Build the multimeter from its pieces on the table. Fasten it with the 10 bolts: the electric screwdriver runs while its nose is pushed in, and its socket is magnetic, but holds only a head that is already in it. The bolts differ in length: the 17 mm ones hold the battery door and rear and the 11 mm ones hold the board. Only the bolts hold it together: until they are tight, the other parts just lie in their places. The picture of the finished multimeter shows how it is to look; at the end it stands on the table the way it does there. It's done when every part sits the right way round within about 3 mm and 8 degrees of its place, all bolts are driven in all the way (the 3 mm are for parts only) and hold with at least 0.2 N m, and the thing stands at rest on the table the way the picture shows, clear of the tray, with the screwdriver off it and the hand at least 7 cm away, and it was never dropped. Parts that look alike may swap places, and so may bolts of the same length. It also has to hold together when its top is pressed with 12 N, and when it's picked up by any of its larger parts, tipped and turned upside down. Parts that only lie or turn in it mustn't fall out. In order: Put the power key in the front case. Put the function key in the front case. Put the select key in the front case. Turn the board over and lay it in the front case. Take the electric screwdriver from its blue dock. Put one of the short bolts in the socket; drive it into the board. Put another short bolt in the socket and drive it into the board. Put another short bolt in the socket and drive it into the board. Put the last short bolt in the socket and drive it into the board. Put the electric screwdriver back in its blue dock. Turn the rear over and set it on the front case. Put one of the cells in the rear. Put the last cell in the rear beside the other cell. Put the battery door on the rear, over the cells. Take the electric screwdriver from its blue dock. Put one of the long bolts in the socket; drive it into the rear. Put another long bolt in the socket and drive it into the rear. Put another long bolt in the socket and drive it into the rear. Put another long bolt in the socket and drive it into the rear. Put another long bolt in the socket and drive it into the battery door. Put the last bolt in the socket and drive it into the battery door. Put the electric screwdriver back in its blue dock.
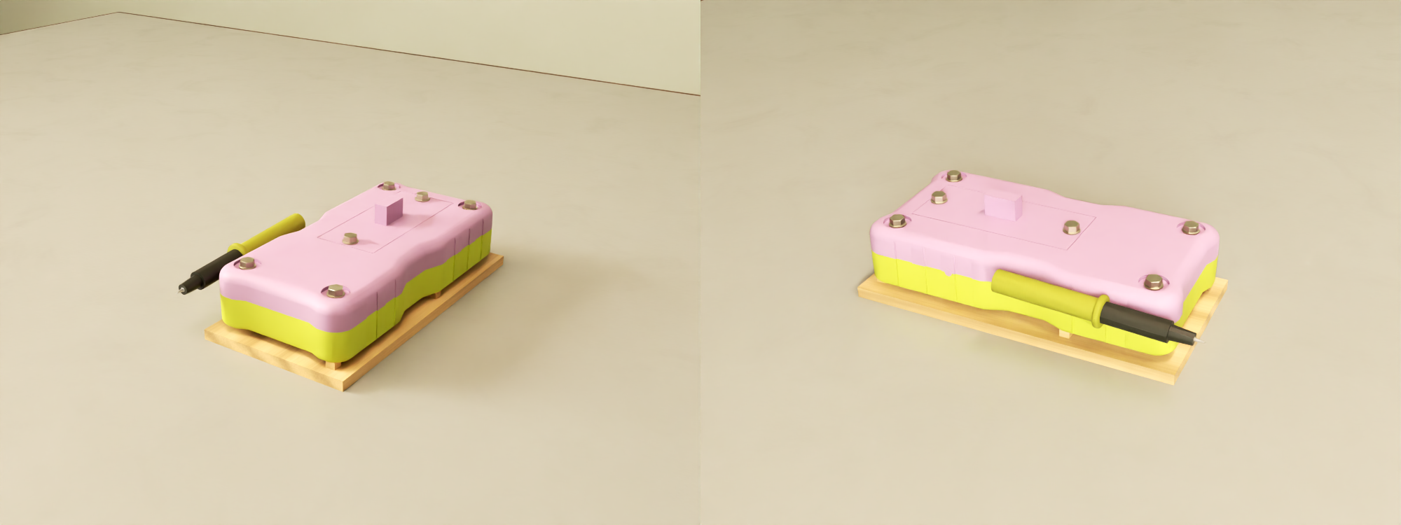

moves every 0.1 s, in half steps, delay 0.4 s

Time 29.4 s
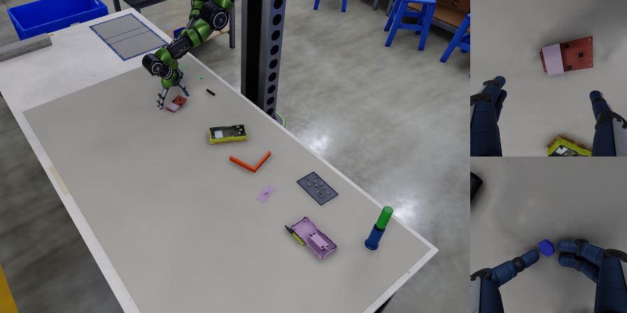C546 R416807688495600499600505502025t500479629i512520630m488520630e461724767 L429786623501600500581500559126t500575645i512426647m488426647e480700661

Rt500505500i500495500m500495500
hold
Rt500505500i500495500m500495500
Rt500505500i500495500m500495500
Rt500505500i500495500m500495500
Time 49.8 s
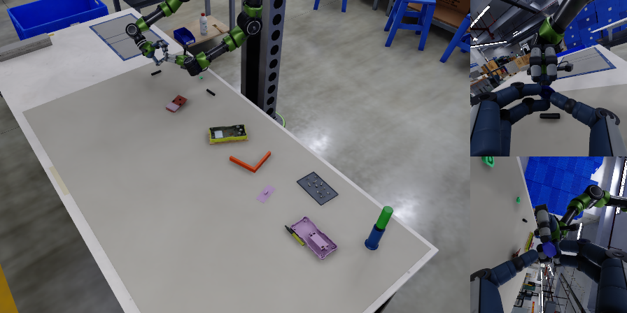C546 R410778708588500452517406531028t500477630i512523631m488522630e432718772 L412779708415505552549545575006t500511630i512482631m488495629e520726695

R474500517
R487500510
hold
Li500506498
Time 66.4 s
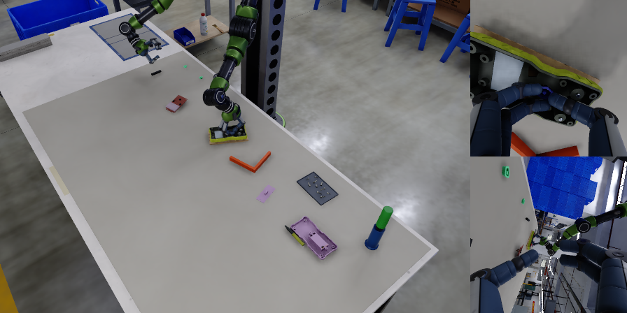C546 R401778713588500452517406531028t500477630i512523631m488522630e421713771 L500803582505600493589498546002t500508628i512483632m488496629e511709649

L500500500500496500500
L502500501500510500500
L503500500500514500500
hold
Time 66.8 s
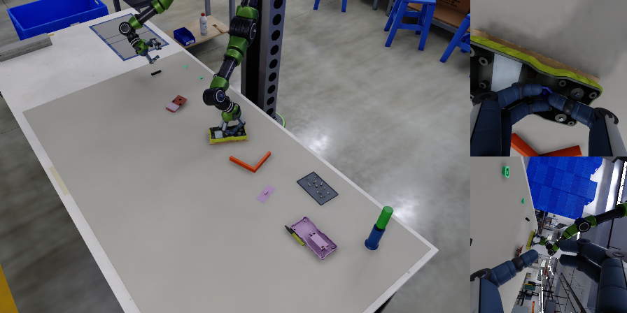C546 R401778713588500452517406531028t500477630i512523631m488522630e421713771 L500803582506600493589498545002t500508628i512483632m488496629e511709649

L502498501500498500500
L502500501499494502500
hold
L502500501500498500500
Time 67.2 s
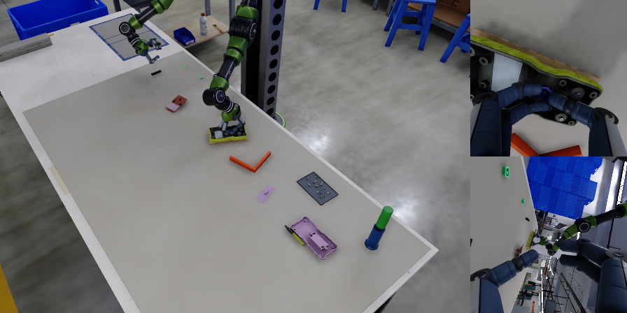C546 R401778713588500452517406531028t500477630i512523631m488522630e421713771 L500803582505600493591498541002t500508628i512483632m488496629e512709650

hold
hold
hold
hold
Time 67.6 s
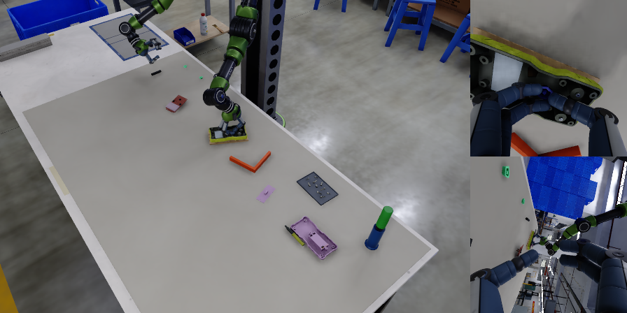C546 R401778713588500452517406531028t500477630i512523631m488522630e421713771 L500803582505600493590499543002t500508628i512483632m488496629e512709650

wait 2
L500494503
L500486503
L500480503499500502500
L502476501
L503482502
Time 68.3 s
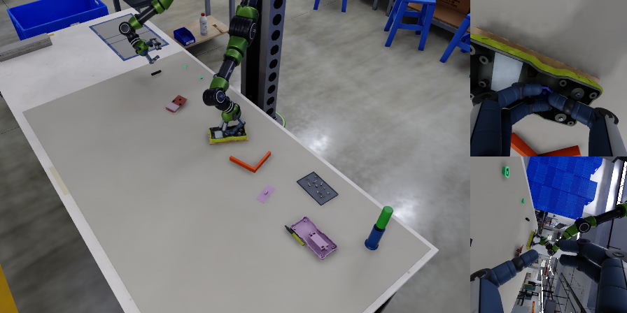C546 R401778713588500452517406531028t500477630i512523631m488522630e421713771 L500803582505600493590498543002t500508628i512483632m488496629e512709649

hold
hold
hold
hold
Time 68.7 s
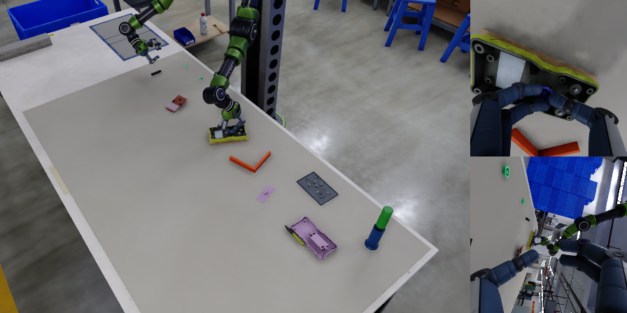C546 R401778713588500452517406531028t500477630i512523631m488522630e421713771 L500800582505600493590499543002t500509628i512483631m488496629e513711652

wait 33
L502502501497498498500
L502508501495498496500
L502512504494498495500
L502512504
hold
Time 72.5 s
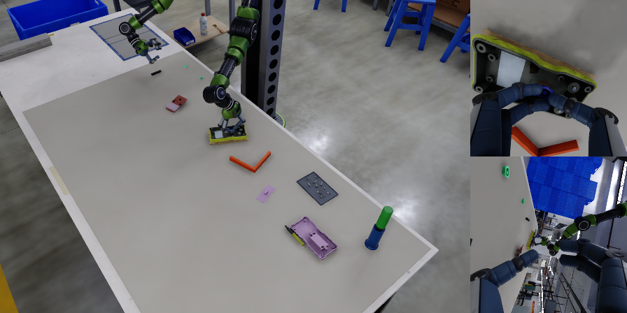C546 R401778713588500452517406531028t500477630i512523631m488522630e421713771 L500800582505600493590499543002t500509628i512483631m488496629e513711652

hold
hold
hold
hold
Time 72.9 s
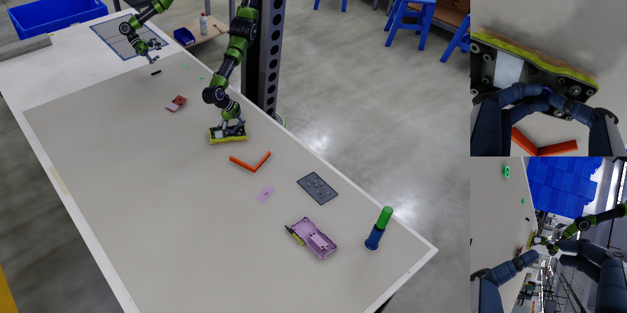C546 R401778713588500452517406531028t500477630i512523631m488522630e421713771 L500802582507599490590498544002t500509628i512483631m488496629e512711652

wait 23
L499502502500498500500
hold
L499504502502498501500
L500502503
L500502503
hold
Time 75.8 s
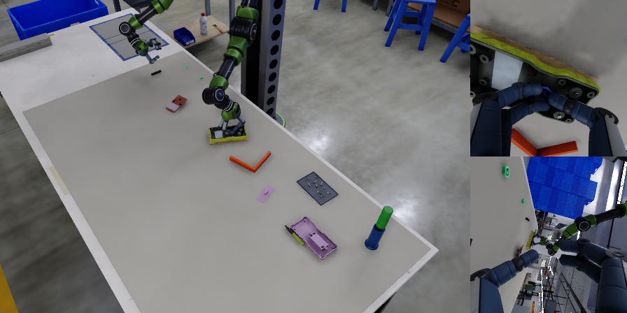C546 R401778713588500452517406531028t500477630i512523631m488522630e421713771 L500803582507599490589498545002t500509628i512483631m488496629e512710651

L500502503
L499502502
L502498501
hold
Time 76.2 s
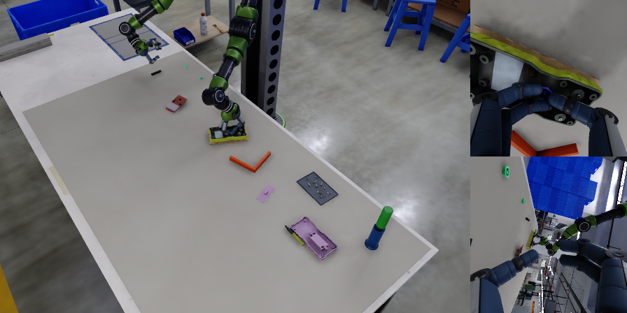C546 R401778713588500452517406531028t500477630i512523631m488522630e421713771 L500803582507599491589498545002t500508628i512483631m488496629e511710650

L502498501
hold
hold
hold
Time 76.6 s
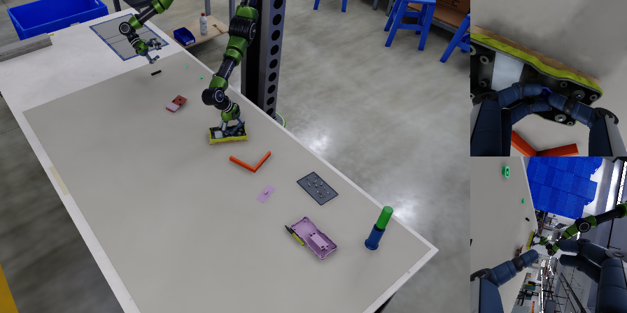C546 R401778713588500452517406531028t500477630i512523631m488522630e421713771 L500803582507599491589498545002t500508628i512483632m488496629e511710650

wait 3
L500498500
L500498500500496500500
L500500500500494500500
L502500501500502500500
L502500504500512500500
L502498504500506500500
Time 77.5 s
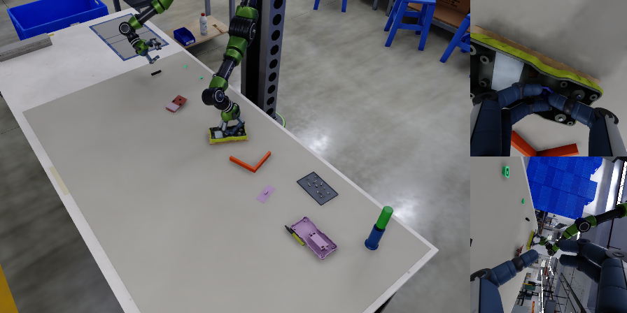C546 R401778713588500452517406531028t500477630i512523631m488522630e421713771 L500803582507599491589498546002t500509628i512483631m488496629e511709650

L500498503500492500500
L500498503500490500500
L502500501500500500500
L502500501500508500500
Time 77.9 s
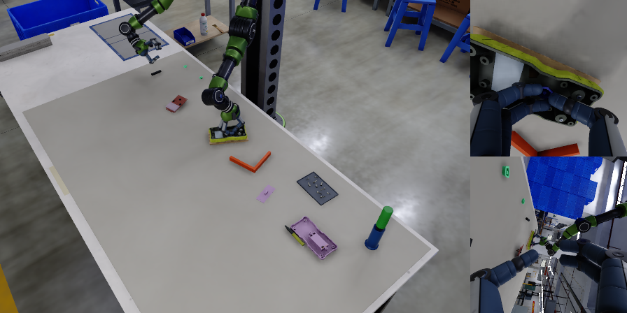C546 R401778713588500452517406531028t500477630i512523631m488522630e421713771 L499803582507599491590498543002t500508628i512483632m488496629e511710651

L503500502500508500500
hold
L502500504500498500500
hold
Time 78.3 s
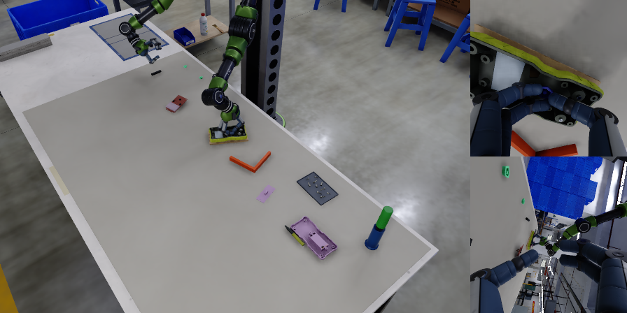C546 R401778713588500452517406531028t500477630i512523631m488522630e421713771 L499803582507599491589498545002t500508628i512483632m488496629e511709650

hold
hold
hold
hold
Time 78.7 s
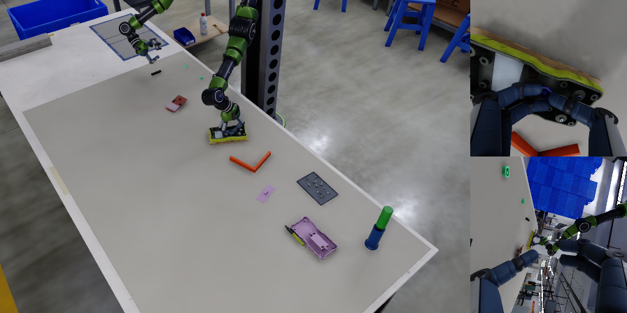C546 R401778713588500452517406531028t500477630i512523631m488522630e421713771 L499804582507599491589498545002t500508628i512483632m488496629e511709650

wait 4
L500498503
L500500503500498500500
L502500501500494500500
L502498501498490499500
L503498502497502500500
L502500504499518502500
L502500504499510502500
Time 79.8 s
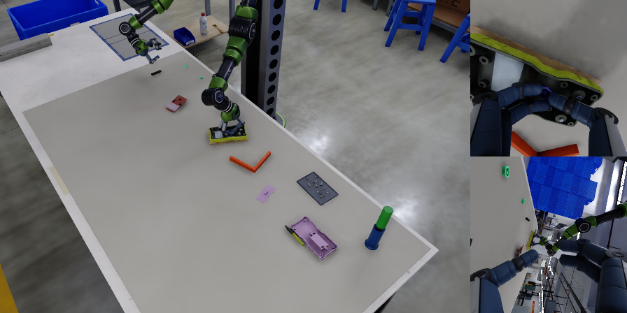C546 R401778713588500452517406531028t500477630i512523631m488522630e421713771 L499804582508599491589497545002t500508628i512483632m488496629e511708649

L499498504500488500500
L498498503500486500500
L500498500500500500500
L500500500500512500500
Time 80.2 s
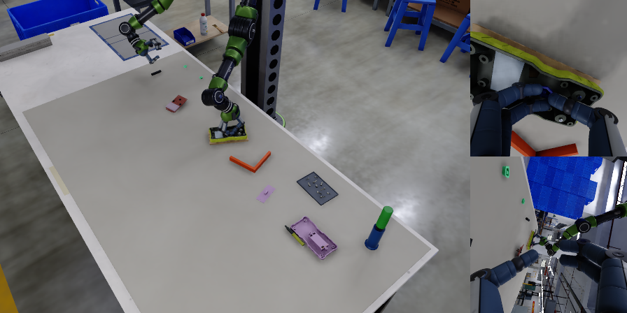C546 R401778713588500452517406531028t500477630i512523631m488522630e421713771 L500804582507599491590498543002t500508628i512483632m488496629e511710651

L503500500500512500500
L502498501499504502500
L502498501499496502500
hold
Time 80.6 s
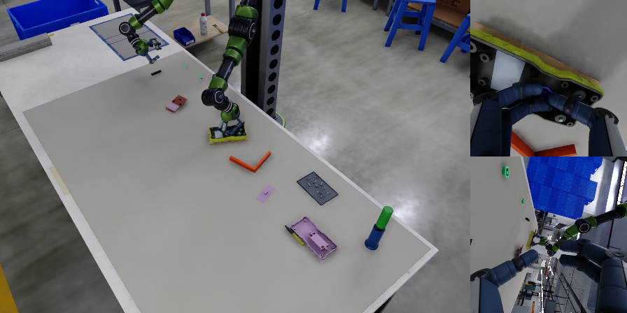C546 R401778713588500452517406531028t500477630i512523631m488522630e421713771 L499804582508599491589497546002t500509628i512483632m488496629e511709649

L500498503500496500500
hold
hold
hold
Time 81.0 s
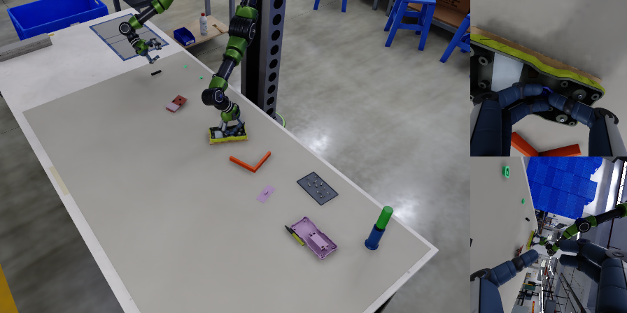C546 R401778713588500452517406531028t500477630i512523631m488522630e421713771 L499804582507599491590498544002t500509628i512483632m488496629e511709650

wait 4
Lt500500499i500503498m500498500
Lt500505500i500501498m500492501
Lt500510501i500499499m500487501
Lt500510502i500498500m500488501
Lt500509502
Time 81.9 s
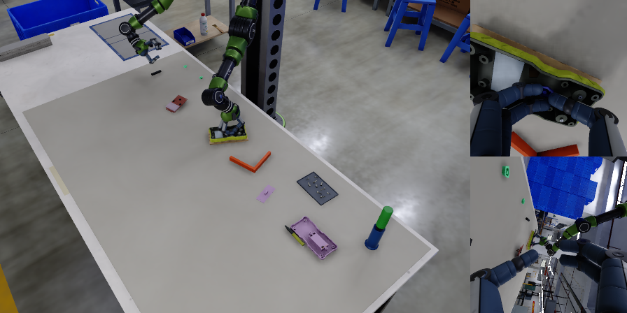C546 R401778713588500452517406531028t500477630i512523631m488522630e421713771 L499804582507599491589498545002t500509628i512484631m488496629e511709650

Lt500507501i500498500
Li500498500
Lt500504501
Li500497501
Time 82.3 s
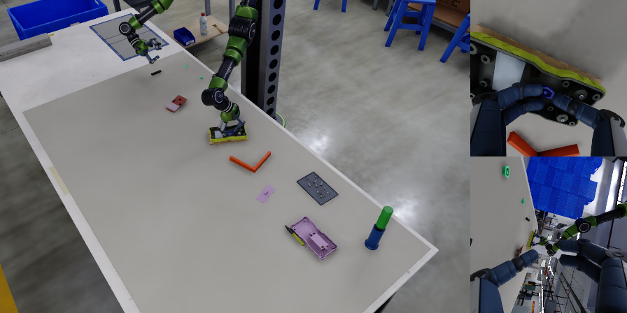C546 R401778713588500452517406531028t500477630i512523631m488522630e421713771 L499804582507599491589498545016t500516629i512483630m488484630e511709649

hold
Lt500503502
hold
L505498504
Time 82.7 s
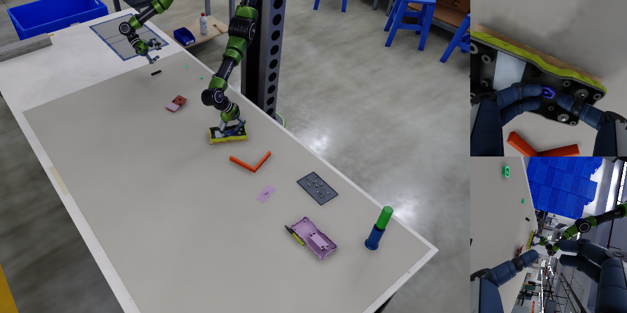C546 R401778713588500452517406531028t500477630i512523631m488522630e421713771 L499804582507599491589498545021t500520629i512483630m488482631e511709649

L503494505i500498501
L503488505
L502480504t500502501
L502470501t500501501
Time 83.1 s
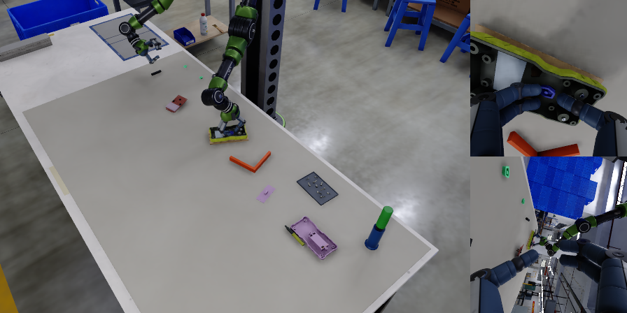C546 R401778713588500452517406531028t500477630i512523631m488522630e421713771 L499803582507599491589498545021t500520629i512482630m488482631e511709649

L500462500t500498499
L500462500t500497499i500501500
L500466500
L500478500i500502500
